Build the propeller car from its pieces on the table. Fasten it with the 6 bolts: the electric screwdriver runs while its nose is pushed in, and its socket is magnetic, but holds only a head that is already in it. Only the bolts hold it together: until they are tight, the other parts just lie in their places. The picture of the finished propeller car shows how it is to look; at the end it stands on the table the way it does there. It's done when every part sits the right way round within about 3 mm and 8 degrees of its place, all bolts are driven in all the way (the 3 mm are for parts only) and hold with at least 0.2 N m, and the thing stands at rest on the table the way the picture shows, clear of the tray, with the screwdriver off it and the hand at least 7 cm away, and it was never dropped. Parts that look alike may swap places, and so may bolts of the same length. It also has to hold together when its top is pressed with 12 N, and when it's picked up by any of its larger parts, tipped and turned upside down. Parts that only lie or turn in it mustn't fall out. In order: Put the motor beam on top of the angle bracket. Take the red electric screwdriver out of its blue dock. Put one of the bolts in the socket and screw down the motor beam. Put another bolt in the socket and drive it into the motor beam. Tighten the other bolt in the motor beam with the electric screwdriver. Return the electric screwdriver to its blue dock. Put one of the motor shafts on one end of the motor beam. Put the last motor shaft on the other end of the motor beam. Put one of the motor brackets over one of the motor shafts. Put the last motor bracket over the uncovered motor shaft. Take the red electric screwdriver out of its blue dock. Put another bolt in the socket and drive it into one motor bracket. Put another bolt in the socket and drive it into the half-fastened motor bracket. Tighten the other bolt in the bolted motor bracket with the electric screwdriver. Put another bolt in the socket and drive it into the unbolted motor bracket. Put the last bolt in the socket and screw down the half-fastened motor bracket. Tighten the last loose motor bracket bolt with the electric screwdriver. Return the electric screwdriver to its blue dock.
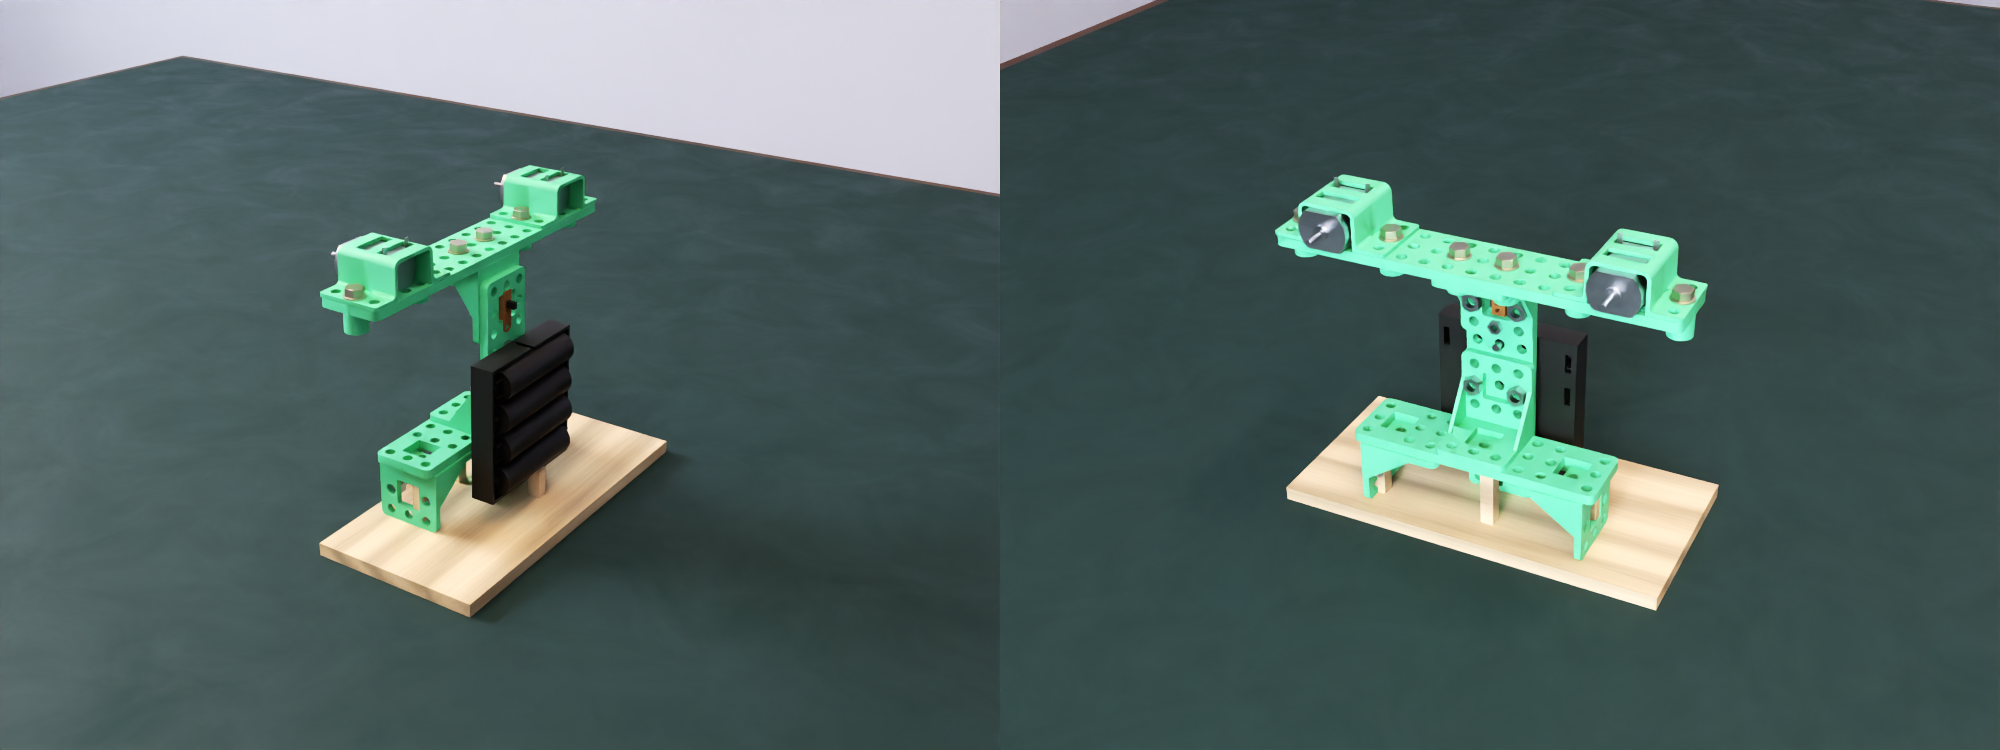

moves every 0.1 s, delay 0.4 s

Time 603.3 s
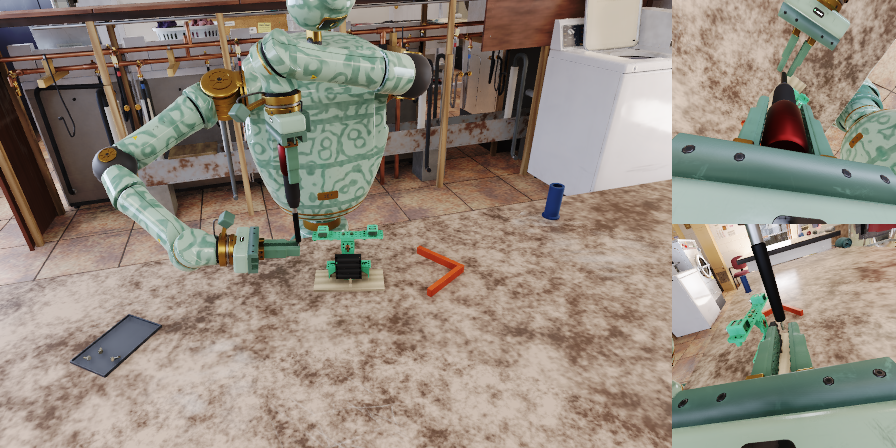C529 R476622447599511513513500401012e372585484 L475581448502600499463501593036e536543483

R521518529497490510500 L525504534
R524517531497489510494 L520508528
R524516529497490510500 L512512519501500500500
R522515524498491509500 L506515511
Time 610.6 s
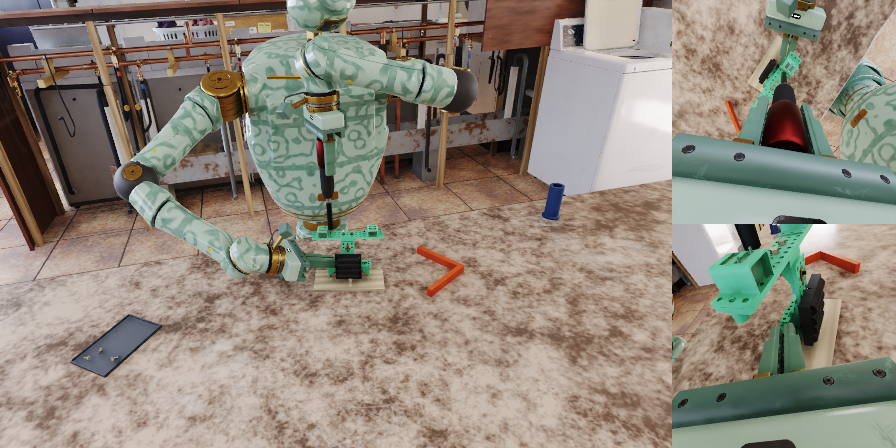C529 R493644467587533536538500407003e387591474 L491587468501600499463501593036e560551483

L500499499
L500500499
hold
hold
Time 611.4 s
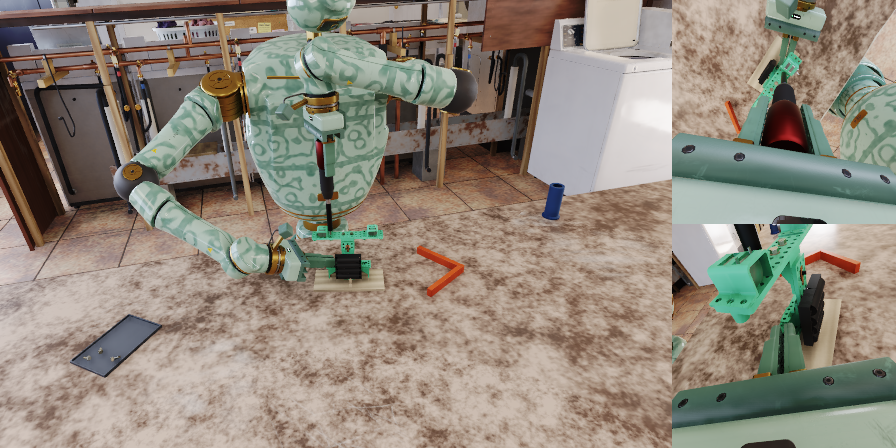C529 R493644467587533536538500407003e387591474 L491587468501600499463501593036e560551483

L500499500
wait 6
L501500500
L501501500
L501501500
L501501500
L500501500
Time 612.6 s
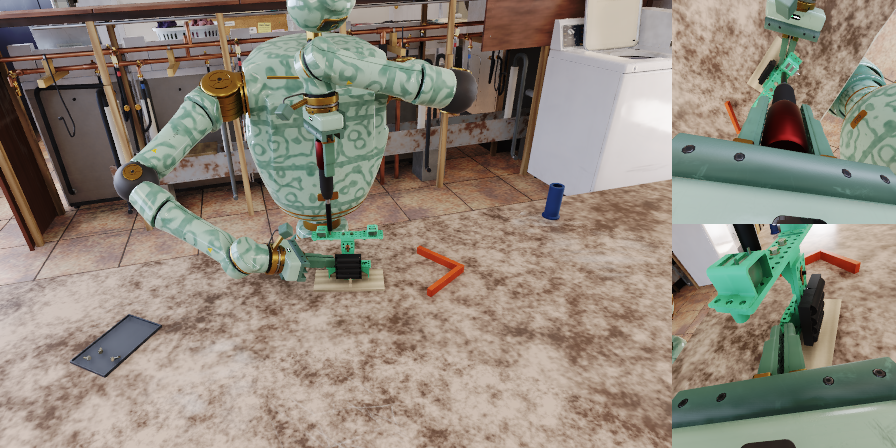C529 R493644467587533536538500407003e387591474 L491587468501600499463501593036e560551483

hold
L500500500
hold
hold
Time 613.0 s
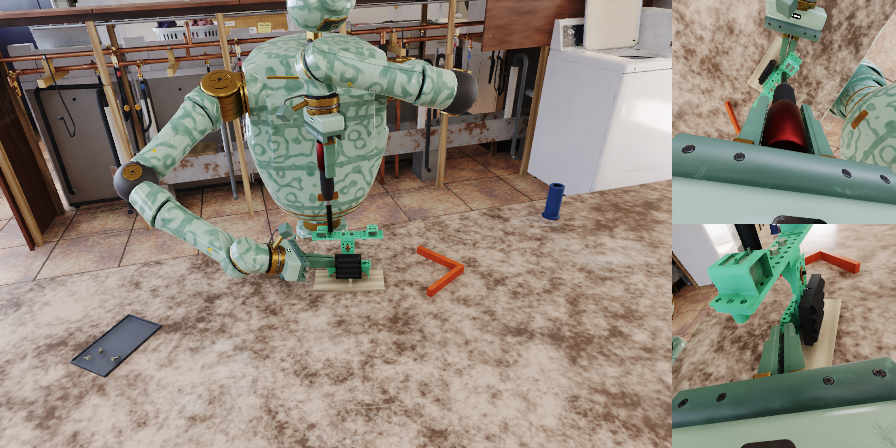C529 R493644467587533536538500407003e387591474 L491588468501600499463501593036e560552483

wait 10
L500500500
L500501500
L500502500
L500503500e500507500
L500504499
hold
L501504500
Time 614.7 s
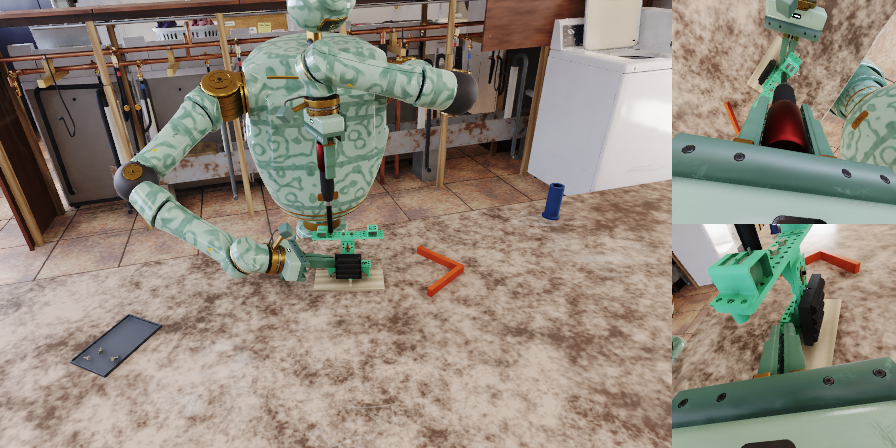C529 R493644467587533536538500407003e387591474 L491589468501600499463501593036e560552483

hold
hold
hold
L500504500
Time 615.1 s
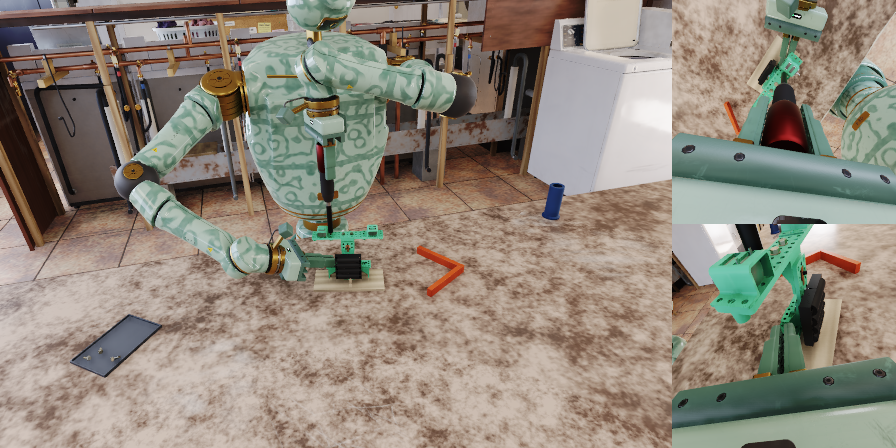C529 R493644467587533536538500407003e387590475 L491589468501600499463501593036e560554483

hold
hold
hold
hold
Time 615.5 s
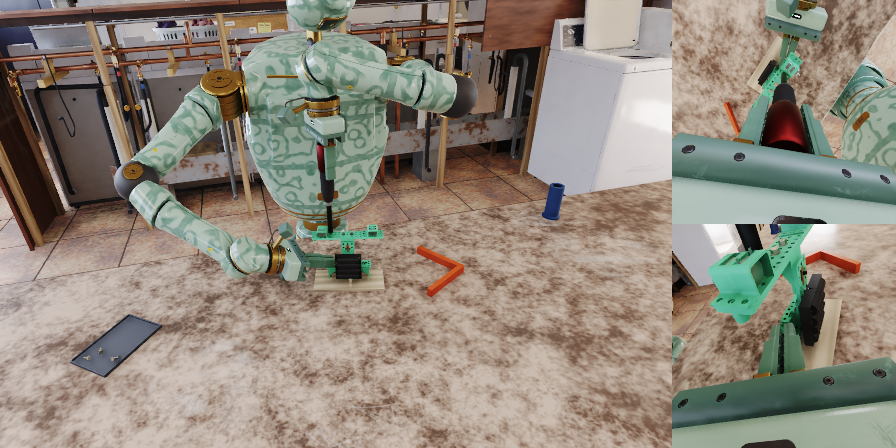C529 R493644467587533536538500407003e387590475 L491589468501600499463501593036e560554483

hold
hold
hold
hold
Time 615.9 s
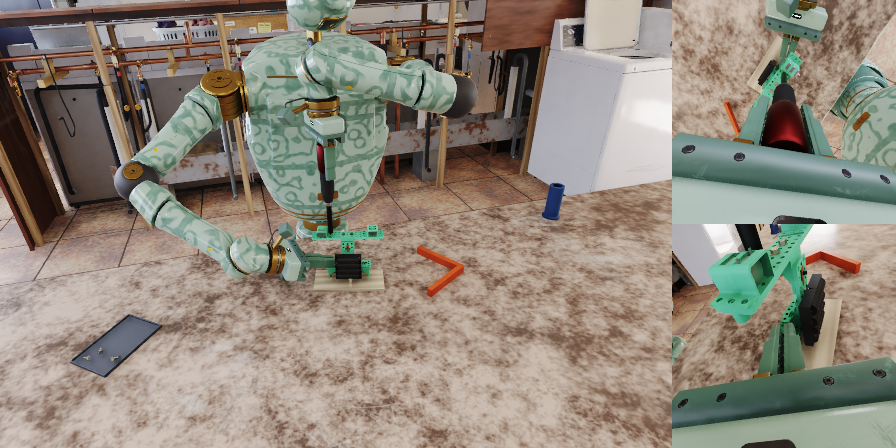C529 R493644467587533536538500407003e387590475 L491590469501600499463501593036e560554483

hold
hold
hold
hold
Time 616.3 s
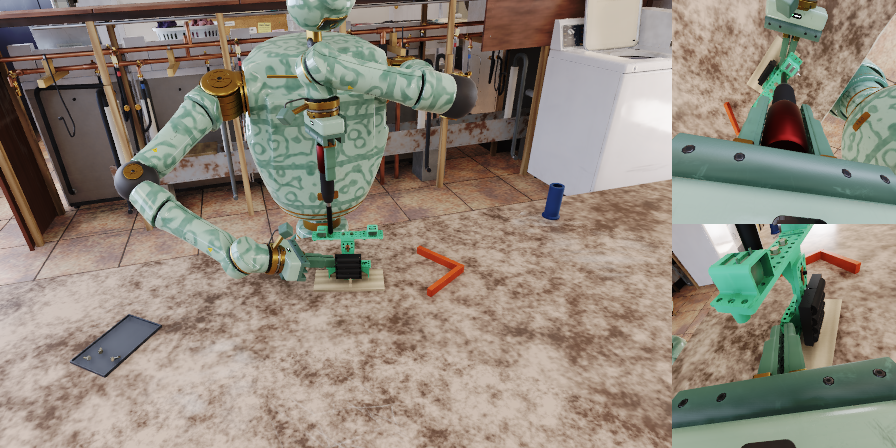C529 R493644467587533536538500407003e387590475 L491590469501600499463501593036e560554483

hold
hold
hold
hold
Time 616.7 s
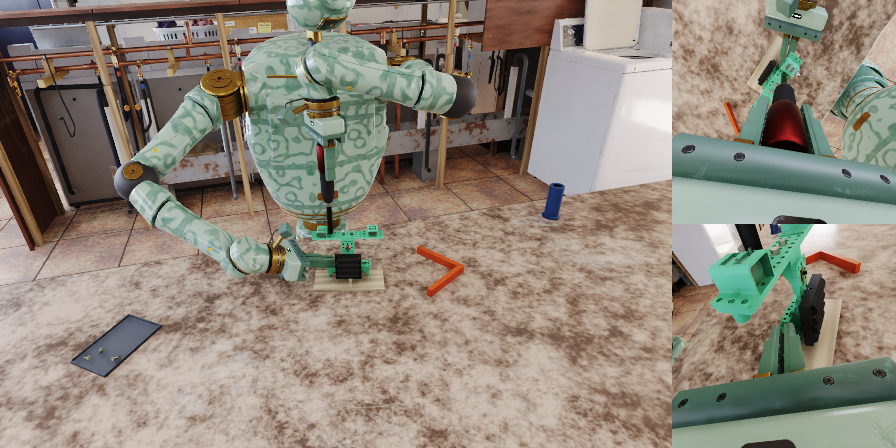C529 R493644467587533536538500408003e387590475 L491590469501600499463501593036e560554483

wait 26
L500501500
L500499500
L500498500
L500496500
L500494500
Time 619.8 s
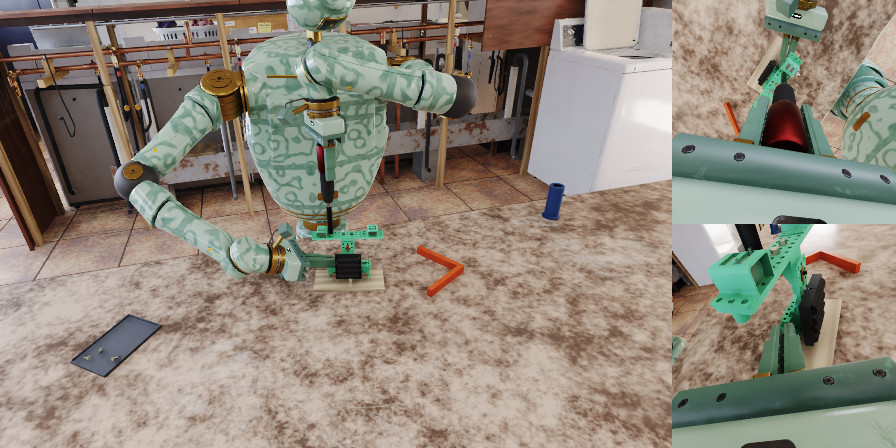C529 R493644467587533536538500408003e387590475 L491590469501600499463501593036e560554483

L500492501
L500492501
L500493500
hold
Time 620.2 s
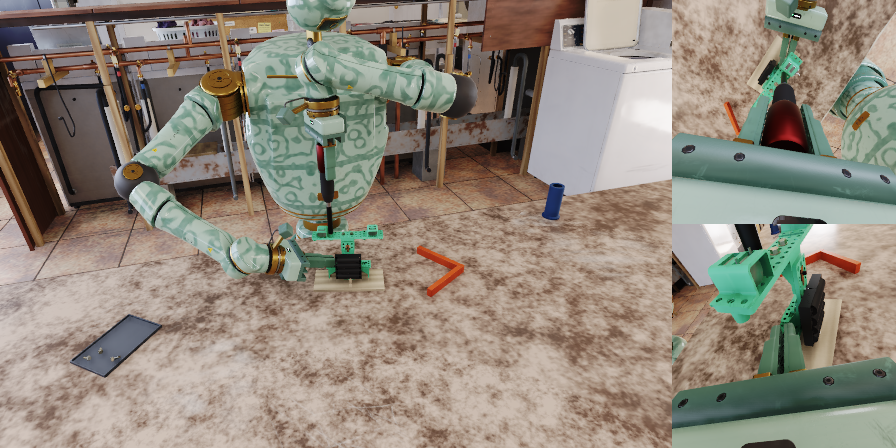C529 R493644467587533536538500408003e387590475 L491589468501600499463501593036e560554483

R498504500
R494500498
R489494496
R484487494501501504500
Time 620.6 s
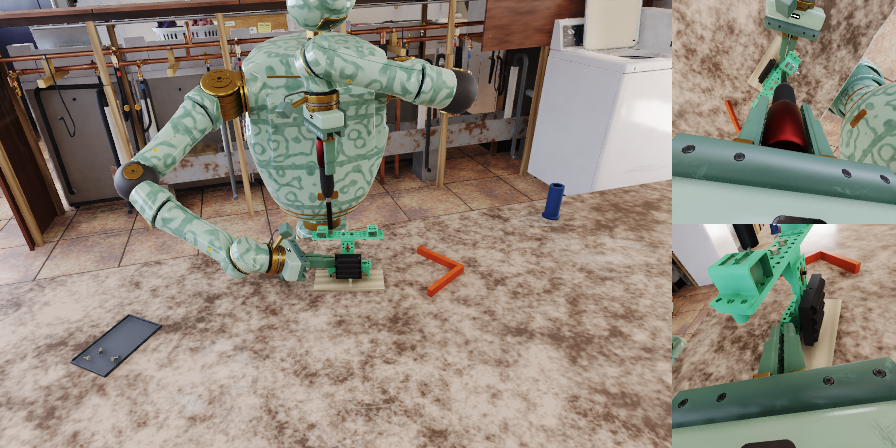C529 R493644467587533536538500408003e387590475 L491586469501600499463501593036e560551483

R479484492503502507515
R470487487505504512500
R461492482507506517500
R455495478509508519500e483465502
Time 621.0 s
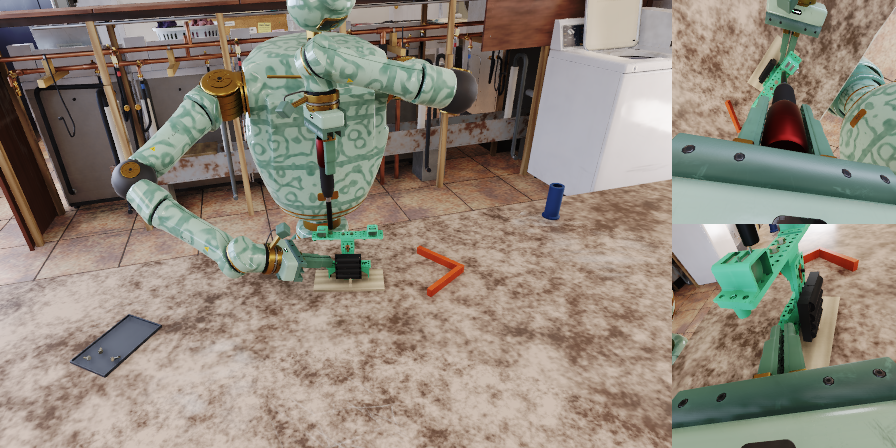C529 R490643466587534535538500407003e385589475 L491586468501600499463501593036e560551483

R451497476509509520500
R448499476509510521500
R447500476508511521500
R447502476507512521500
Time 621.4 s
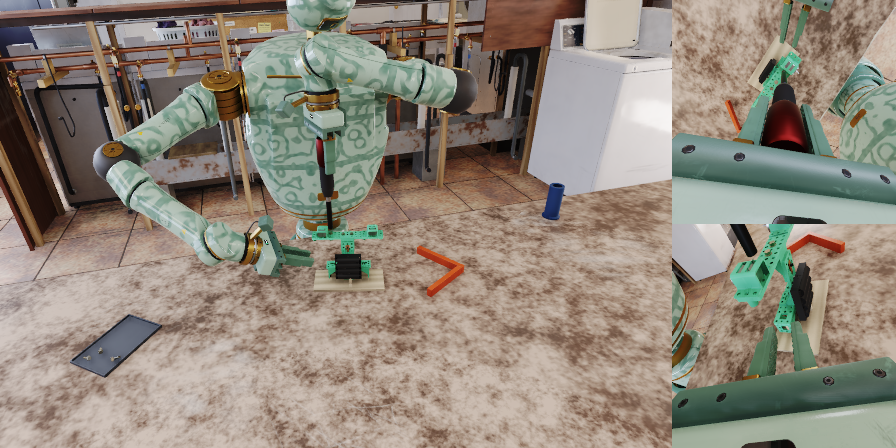C529 R477638461582546533531513406018e378577476 L491586468501600499463501593036e560551483

R447503475507513520500
R448503475506514520500
R448503476505514520500
R448503476504515520500
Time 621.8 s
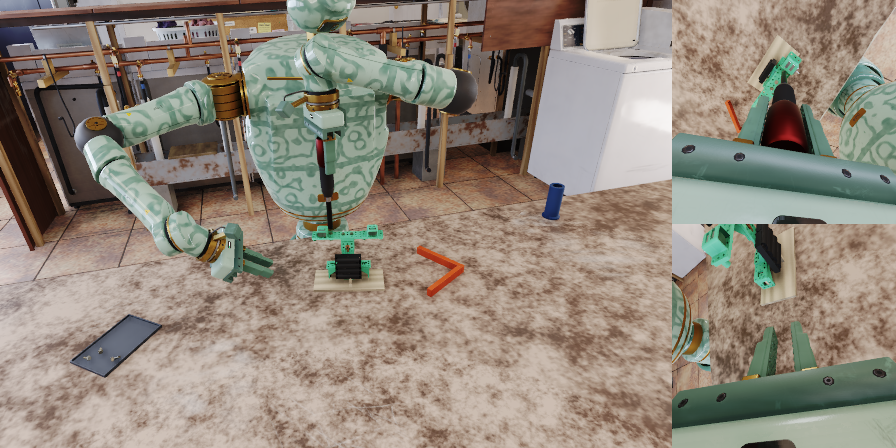C529 R455637450570565529509532406018e371565479 L491586468501600499463501593036e560552483

R447504476503515519500
R447506477502516519500e498499503
R447507477501517519500
R447507476500518518500
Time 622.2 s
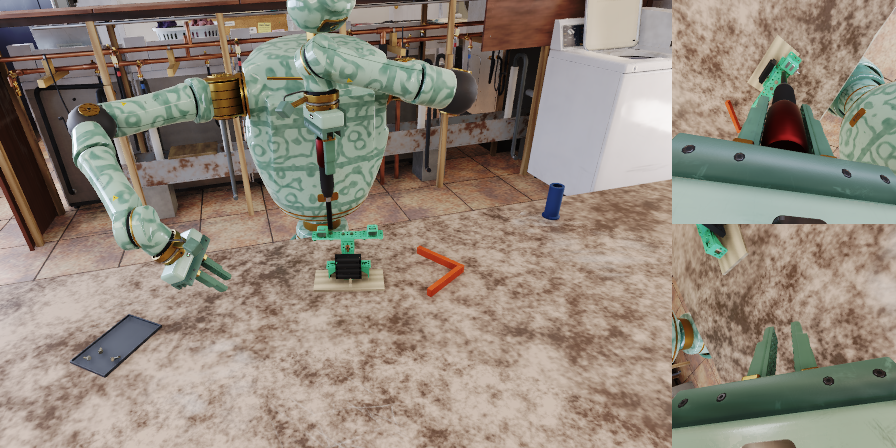C529 R432639440554581522480539410018e368559482 L491586468501600499463501593036e560552483

R447508474499518517500e503504496
R448509474499518517500
R449509476498518517500
R454512479497517515500
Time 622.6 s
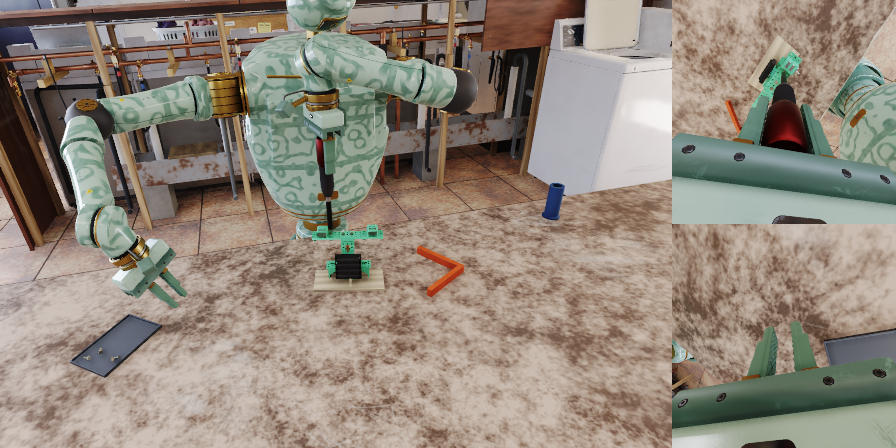C529 R409641430535593515449532420018e367558484 L491586468501600499463501593036e560551483

R461514482496514513500
R474515487496510510500
R485513493497507507500
R494507497
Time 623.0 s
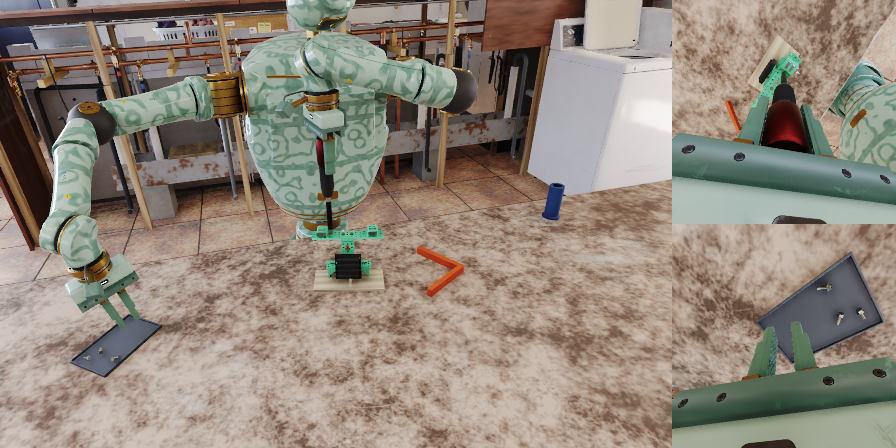C529 R387644419515599507424516437018e369559481 L491586468501600499463501593036e560551483

R498502499499501501500
R500500501
hold
hold
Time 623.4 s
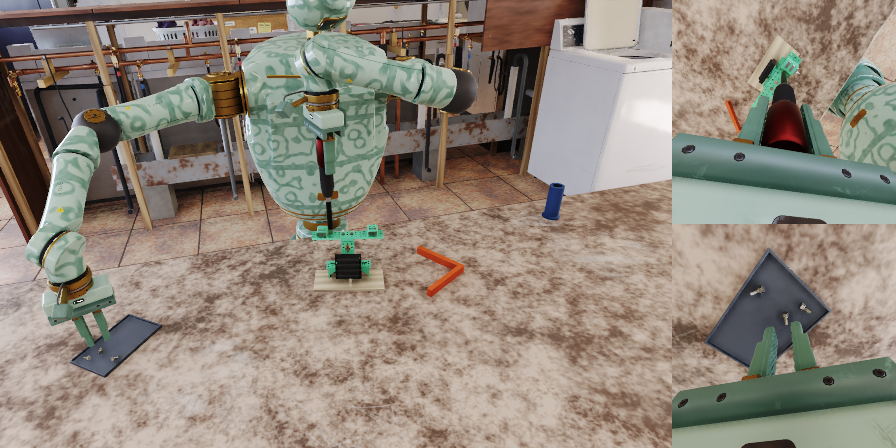C529 R374650414501600502413502451018e372562478 L491586468501600499463501593036e560551483

hold
hold
hold
hold
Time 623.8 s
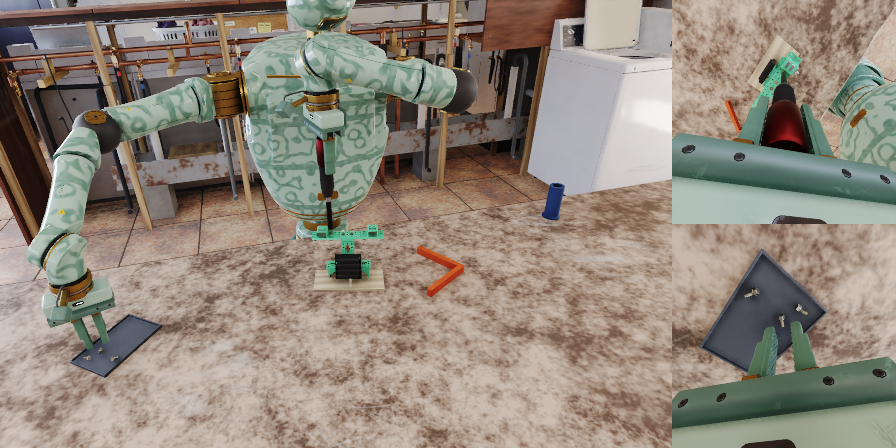C529 R374651414500600501413500451018e372563478 L491586468501600499463501593036e560551483

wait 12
R500499500500500500497
R500501501500502500496
R501505501500504500500
R501507501500504500497
R501507501500503500500
R500506501500502500497
hold
R500501500500500500503
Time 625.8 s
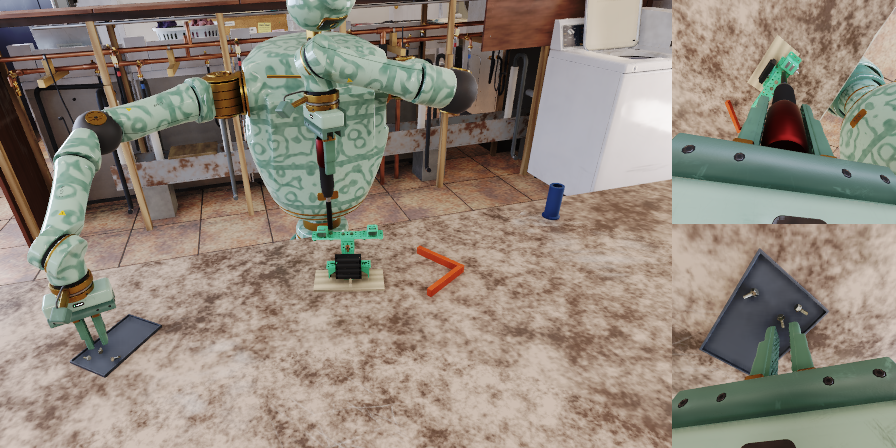C529 R374652414500600501411501454014e372563478 L491586468501600499463501593036e560551483

R500500500500500500497
R500500501500500501497
hold
hold
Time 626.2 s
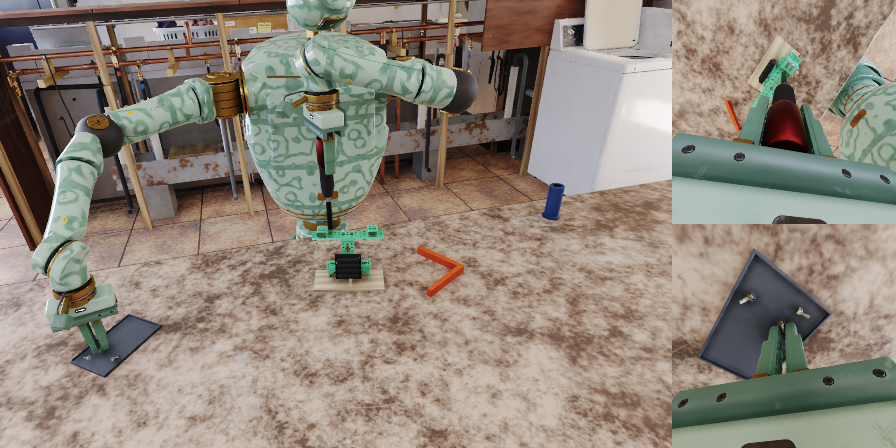C529 R374654414500600501410501457006e373565477 L491586468501600499463501593036e560551483

hold
R500499500500500499496
hold
hold
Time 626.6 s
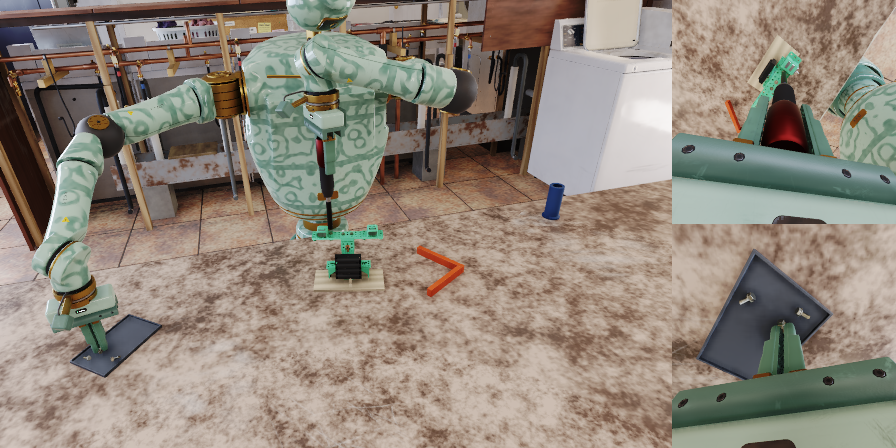C529 R374655414499600501410500457003e373565477 L491586468501600499463501593036e560551483

R500500501500500501509
hold
hold
hold
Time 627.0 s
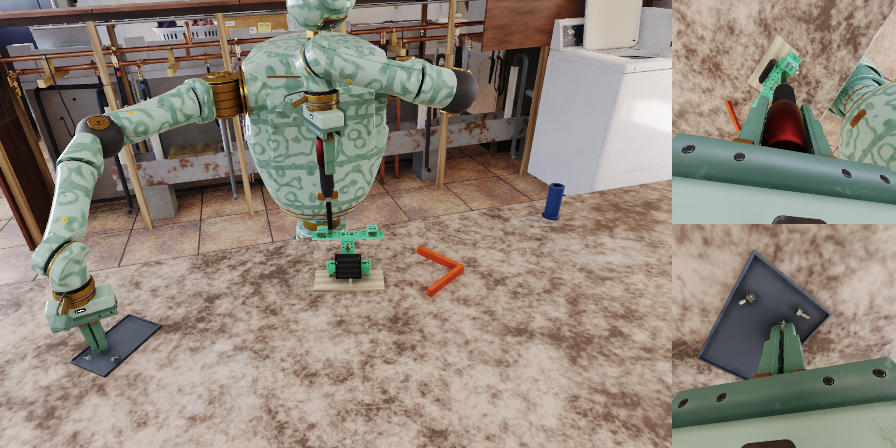C529 R374655414500600501410501457003e373565477 L491586468501600499463501593036e560551483

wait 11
R500498501500500500490
R501491501
R502483501500499499500
R505479502500497496500
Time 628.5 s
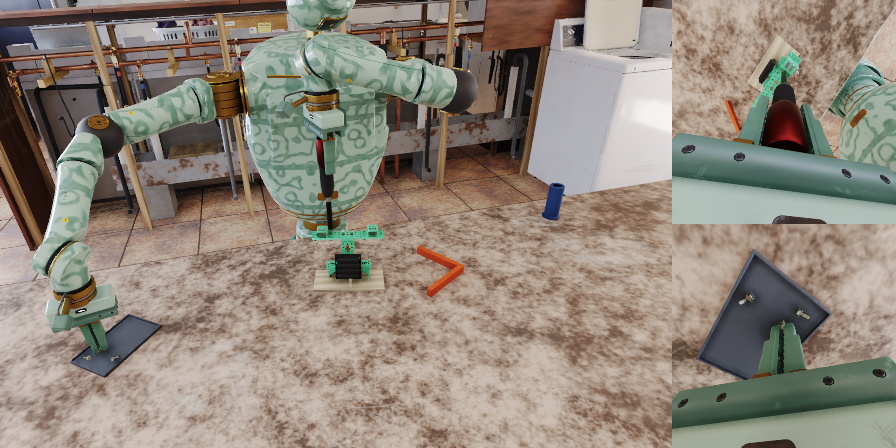C529 R374655414499600501410500457003e373565477 L491586468501600499463501593036e560551483

R510478504500495493500
R523478508501491489500
R535477513501487484500
R545476516500484481500
